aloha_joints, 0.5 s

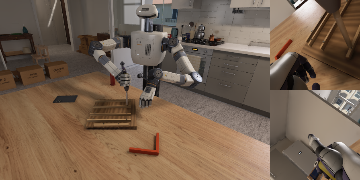R joints 88 14 -120 91 -51 -61 -132, 610 136 242, 19 96 20, 94 -24 25, 0, tips 67 94 80, 21 42 83, 5 40 80, -11 39 78, -29 45 75. L joints 40 40 -43 106 33 -79 39, 586 199 42, 0 0 -100, -100 9 0, 3, tips 18 -34 106, 18 -60 108, 7 -44 74, -10 -40 66, -21 -39 59. Torso joints 609. Base. Camera 1373 500 564, -82 -38 -43, -43 90 1
[0.701, 0.693, -0.748, 1.855, 0.579, -1.374, 0.682, 0.03, 0.018, -0.034, 0.106, 0.018, -0.060, 0.108, 0.007, -0.044, 0.074, -0.010, -0.040, 0.066, -0.021, -0.039, 0.059, 1.538, 0.240, -2.100, 1.585, -0.892, -1.062, -2.301, 0.00, 0.067, 0.094, 0.080, 0.021, 0.042, 0.083, 0.005, 0.040, 0.080, -0.011, 0.039, 0.078, -0.029, 0.045, 0.075, 0.609, 0.000, 0.000, 0.000]

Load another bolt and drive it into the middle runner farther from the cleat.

[0.701, 0.693, -0.748, 1.854, 0.579, -1.374, 0.682, 0.03, 0.018, -0.033, 0.106, 0.018, -0.060, 0.108, 0.006, -0.043, 0.073, -0.010, -0.041, 0.066, -0.021, -0.039, 0.059, 1.537, 0.242, -2.100, 1.579, -0.898, -1.056, -2.293, 0.00, 0.065, 0.095, 0.081, 0.021, 0.041, 0.078, 0.005, 0.041, 0.075, -0.011, 0.040, 0.073, -0.029, 0.045, 0.074, 0.609, 0.000, 0.000, 0.000]
